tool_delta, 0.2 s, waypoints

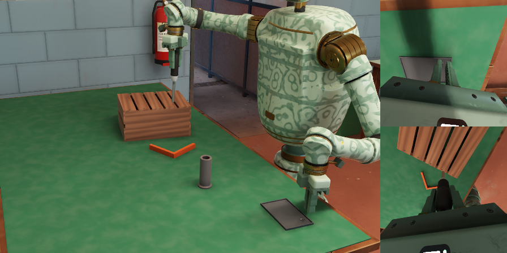R -51 420 1712, 0 100 0, 58 0 82, 31. L 369 694 1107, 0 100 0, 16 0 -99, 11. Base. Camera 741, 1 37 93, 100 -2 0

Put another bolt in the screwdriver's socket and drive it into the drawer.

R500500499500500500469 L501500506500500500500
